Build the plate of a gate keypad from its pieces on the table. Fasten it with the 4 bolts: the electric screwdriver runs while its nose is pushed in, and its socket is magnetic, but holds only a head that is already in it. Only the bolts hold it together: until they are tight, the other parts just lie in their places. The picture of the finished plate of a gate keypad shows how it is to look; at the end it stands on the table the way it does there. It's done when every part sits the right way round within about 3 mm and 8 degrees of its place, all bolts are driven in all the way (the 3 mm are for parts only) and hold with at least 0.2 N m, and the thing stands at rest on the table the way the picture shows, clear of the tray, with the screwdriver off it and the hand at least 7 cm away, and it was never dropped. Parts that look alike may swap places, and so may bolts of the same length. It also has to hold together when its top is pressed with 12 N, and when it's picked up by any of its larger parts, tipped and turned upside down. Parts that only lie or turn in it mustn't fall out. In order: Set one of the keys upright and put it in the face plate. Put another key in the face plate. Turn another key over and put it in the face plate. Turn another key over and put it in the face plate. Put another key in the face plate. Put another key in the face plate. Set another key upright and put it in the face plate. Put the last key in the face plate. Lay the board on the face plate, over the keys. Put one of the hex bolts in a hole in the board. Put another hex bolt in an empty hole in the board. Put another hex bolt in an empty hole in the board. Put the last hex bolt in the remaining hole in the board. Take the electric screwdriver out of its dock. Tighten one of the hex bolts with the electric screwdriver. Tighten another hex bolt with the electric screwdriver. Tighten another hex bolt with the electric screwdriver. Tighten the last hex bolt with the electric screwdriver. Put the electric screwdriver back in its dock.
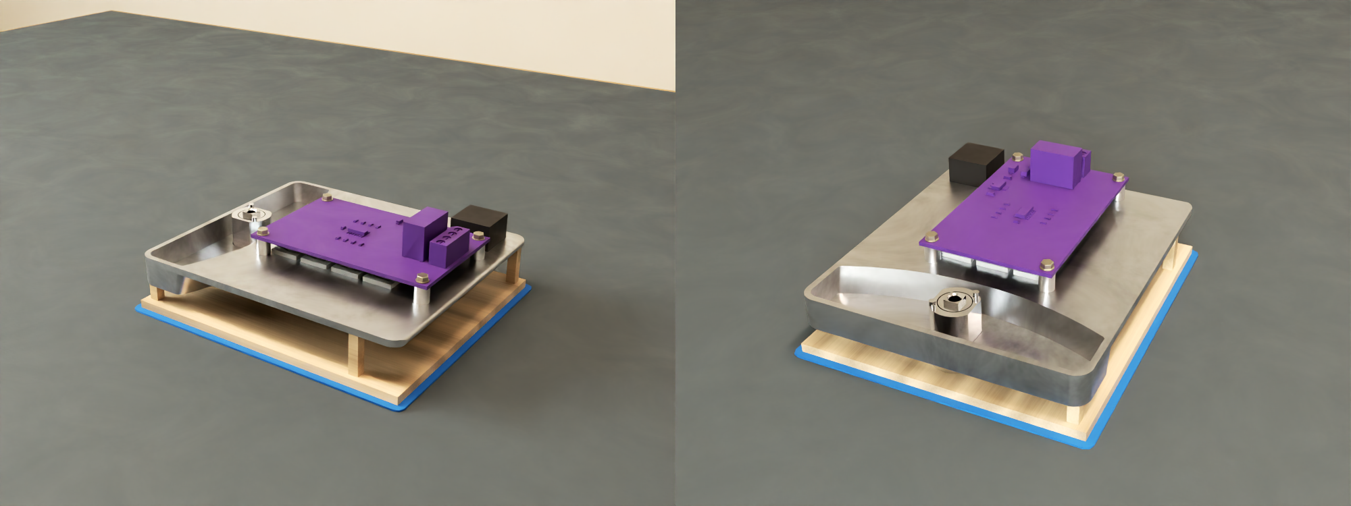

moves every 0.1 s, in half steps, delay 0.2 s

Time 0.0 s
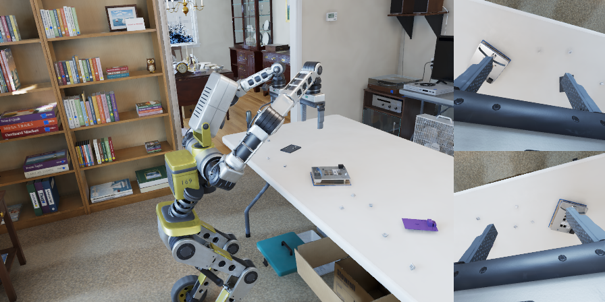C521 R576613588500600500465500594110e529592544 L555622670500600500465500594110e494600689

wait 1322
R500496500 L500496500
R500484500e500484500 L500484500e500484500
R500470500e499468498 L500468500e499468503
R500456500e501454497 L500456500e499454503
R500448500e501446497 L500450500e499446503
R500444500e501442497 L500444500e499442503
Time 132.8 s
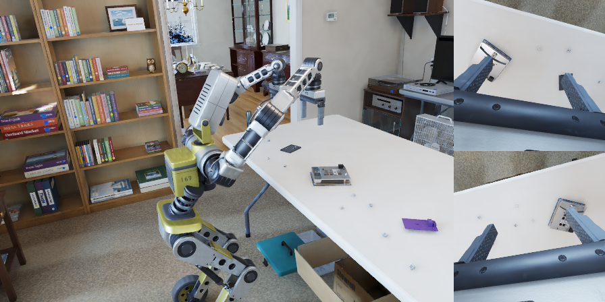C521 R576608588500600500465500594110e529588545 L555617670500600500465500594110e494596689

R500448500e502442495 L500446500e501444506
R501456502e503448492 L502458499e502450508
R501470502e504460491 L502472499e503464510
hold
hold
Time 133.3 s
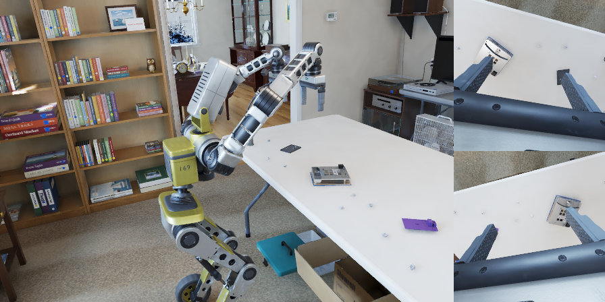C521 R576594588500600500465500594110e529575546 L555603670501600500465500594110e493583688

hold
hold
L500498500
hold
B500500499
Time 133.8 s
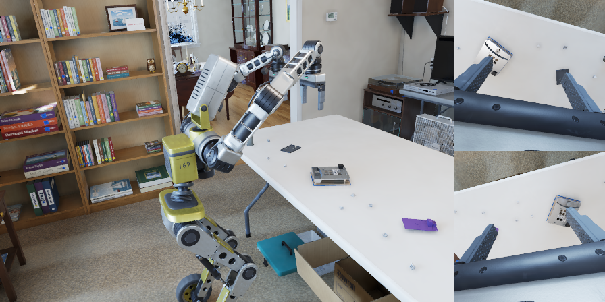C521 R576593588500600500465500594110e529572544 L555603670500600500465500594110e494581689

R500500496 L501500497 B500500495
R499500489500502500500 L504500491500502500500 B500500489
R497498481500504500500 L510498484500504500500 B500500482
R496498478500506500500 L513498480500506500500 B500500476
R496500478500506500500 L511500481500506500500 B500500470
R496500478500506500500 L510502479500506500500 B500500465
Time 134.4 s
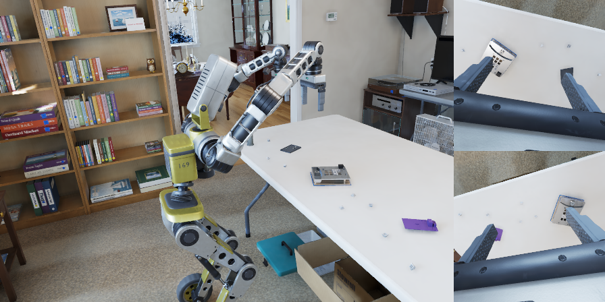C521 R575593582500600500470500595110e527573540 L558602665500600500469500595110e497581685

R496500478500504500500 L510500479500504500500e506496477 B500500459
R493500477500504500500 L510500479500504500500 B500500453
R492500479500506500500e486496485 L507498479500506500500 B500500448
R493500481500506500500 L506500481500506500500 B500500444
R491498482500504500500 L504500482 B500500439
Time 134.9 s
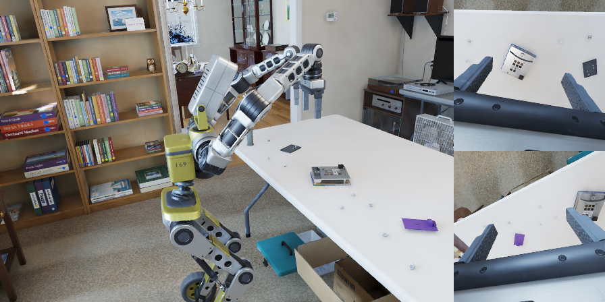C521 R569593558500600500489500599110e515573525 L568602643500600500488500599110e511581672

R491500482500504500500 L504500482500504500500e497496477 B500500435
R490500485500504500500 L502500481 B500500431
R491500487500504500500 L501498484499504498500 B500500428
R490498489e488498499 L500500487499504498500 B500500424
R491500491500502500500 L501500488500504500500 B500500422
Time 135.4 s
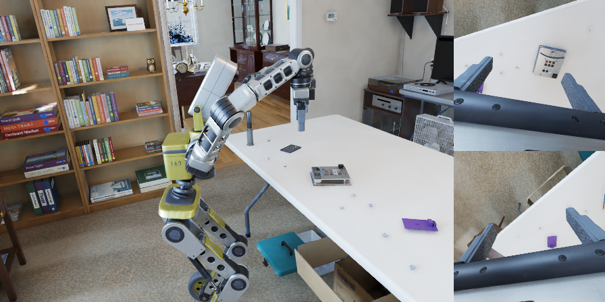C521 R551594528500600500517500599110e490573509 L574603609500600500516500599110e524581650

R492498493500504500500 L498500487e493498481 B500500420
R492500493 L497500490500502500500 B500500418
R493500495 L497500495 B500500417
R494500496 L498500496 B500500417
R497498499500502500500 L500500496 B500500416
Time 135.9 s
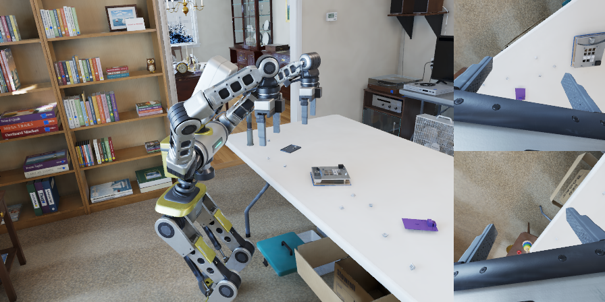C521 R521593500500600500548500587110e457572502 L569603570500600500548500588110e533581622

R498498501 B500500416
B500500417
B500500418
R503500501 L502500504 B500500420
R505500502500498500500 L503500505 B500500422
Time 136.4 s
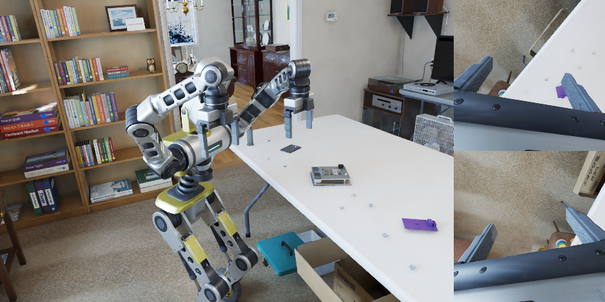C521 R484593483500600500574500567110e424573506 L552603534500600500573500568110e534582595

R508500503 L504498504 B500500424
R509500500500498500500 L505498506500498500500 B500500427
R511500499500498500500 L508500507 B500500430
R513500500501496502500 L511500508500498500500 B500500434
R513500500 L511500508500496500500 B500500438
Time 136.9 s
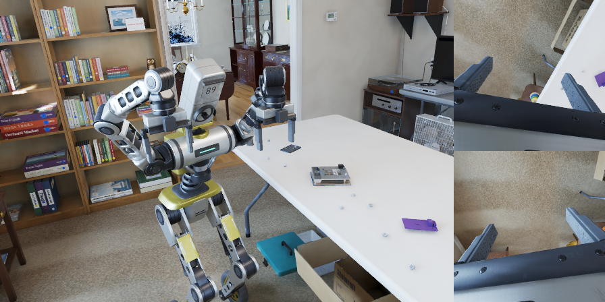C521 R448593480501600500590500543110e397572518 L528602509500600500590500544110e529581573

R515500499500496500500 L513500507e520502508 B500500443
R516500496 L513500509498496501500 B500500448
R518500496500496500500 L516500510500494500500 B500500453
R519500497500496500500 L518500509500496500500 B500500458
R518500496500496500500 L517500507500496500500e522504504 B500500463
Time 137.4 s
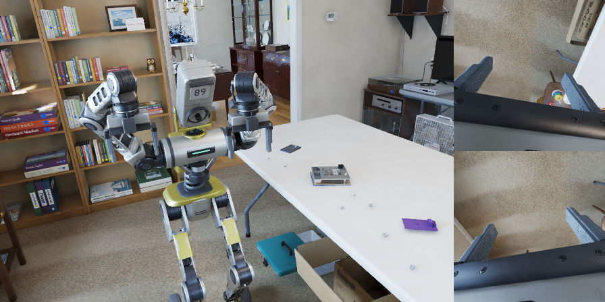C521 R424593483500600500597500524110e382572532 L507603496500600500597500525110e525581558

R520500495500494500500 L518500509500496500500 B500500469
R521500494500494500500 L520500508500494500500 B500500475
R523500493498496501500 L521500507500494500500 B500500481
R523498493498496501500 L522500509500494500500 B500500488
R525500492500494500500 L523500511500494500500 B500500494
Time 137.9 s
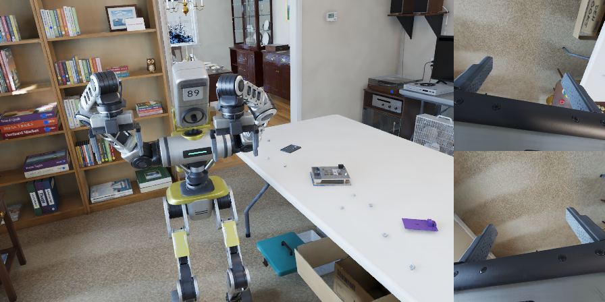C521 R413593486500600500599500516110e377572539 L497603491500600500599500516110e524581550

R523500493500494500500 L522500509500496500500
R520500495500496500500 L517500507500496500500
R512500496500496500500 L512500505
R505500497 L508498503500498500500
R502500499
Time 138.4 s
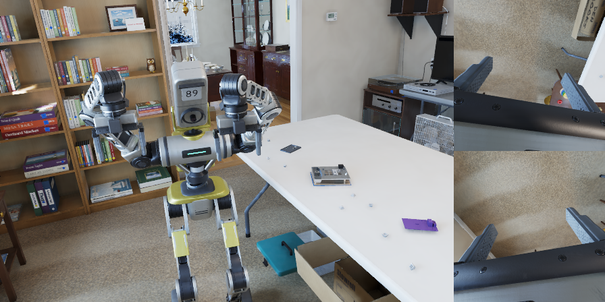C521 R416593485500600500598500518110e381572539 L500603493500600500598500519110e529580551

hold
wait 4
L500500500
B498500500
B493500500
B486500500
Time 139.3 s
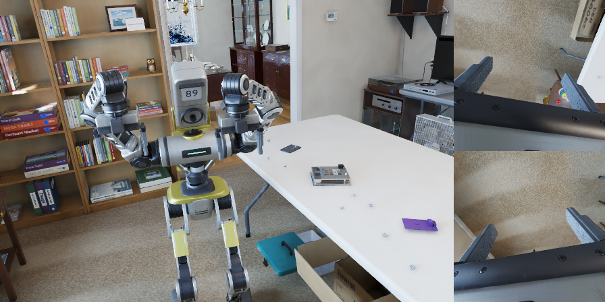C521 R417593485500600500598500519110e382572538 L501602493500600500598500520110e530580551

B478500501
R501500502 B471500501
B465500501
L501498502 B459500501
B453500501
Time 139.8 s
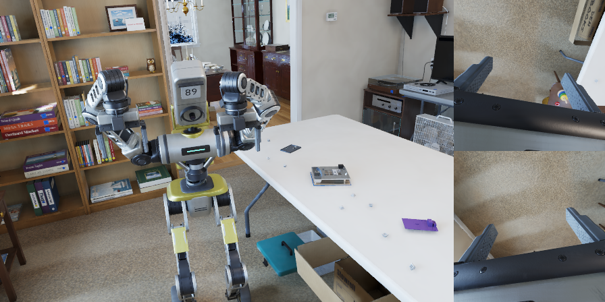C521 R416593493500600500598500519110e380572547 L500602502500600500598500520110e528580560

R501498502 B447500501
B443500501
L501500502 B439500501
B436500502
B433500502
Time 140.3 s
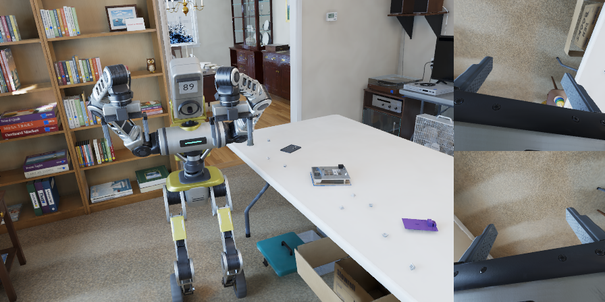C521 R411593520500600500598500520110e375572573 L495602528500600500598500520110e523580587

B431500502
B430500502
B429500502
B429500501
B430500501
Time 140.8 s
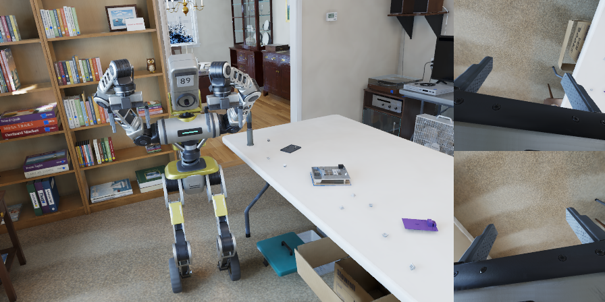C521 R404593556500600500598500521110e368572609 L489602565500600500598500521110e516580624

B432499502
B434499502
B437500501
B441500501
R502500499 B445500501
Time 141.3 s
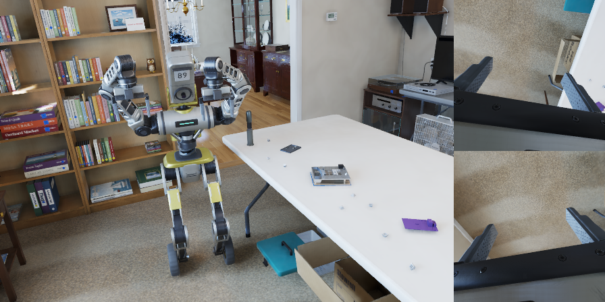C521 R397593593500600500598500521110e360572646 L481602603500600500598500521110e508580662

B450500501
B455500501
B461500501
B467500501
B474500501
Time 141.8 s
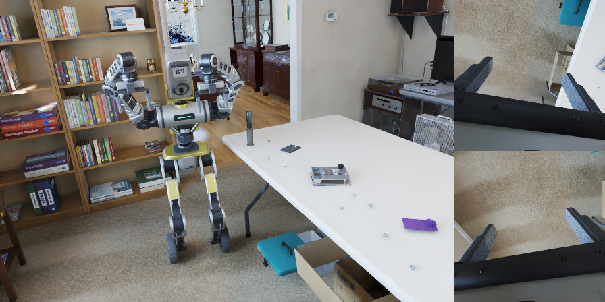C521 R391593622500600499598500522110e355572674 L475602632500600500598500522110e502580691

B481500501
R499502498 B488500500
R497502499 L498502496 B495500501
R503500496 L502500499 B499500508
R517500494500496500500 L516500505500496500500 B500500522
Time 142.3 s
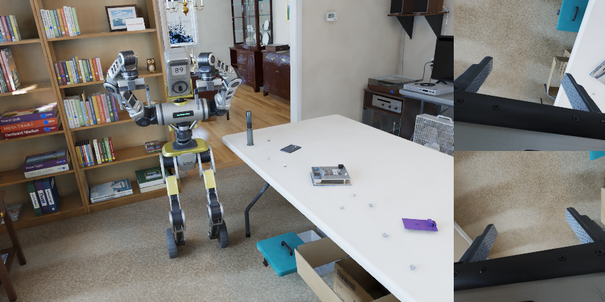C521 R389593635500600499598500522110e352572687 L473602645500600500598500522110e499580704

R538500492500490500500 L535500516500490500500 B500500538
R553498494500488500500 L547500526500488500500 B500500552
R555500493501488502500 L546500529500488500500 B500500562
R546502497500490500500 L536500527500490500500 B499500567
R531500500500494500500 L521498521500494500500 B499500567
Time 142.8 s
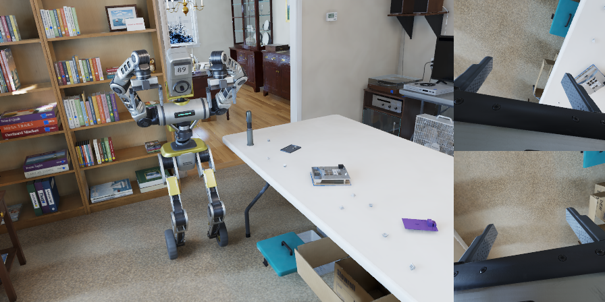C521 R408593631500600500593500538110e365572678 L490602655501600500593499538110e510580716

L507498510 B500500562
R495500498 L496500496 B500500553
R478502496499504498500 L487502482500504500500 B500500541
R461500493499508498500 L475500472500508500500 B500500526
R450500489500512500500e453492501 L468498462500512500500
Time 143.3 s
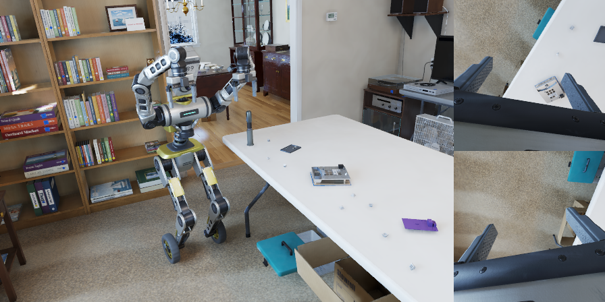C521 R445593633500600500578500563110e392573668 L516602679501600500578500563110e520580743

R447500488500514500500 L466500459500512500500
R456500493500510500500 L472500467500510500500
R474500497500506500500 L484500481500506500500
R491500500 L495500494
hold
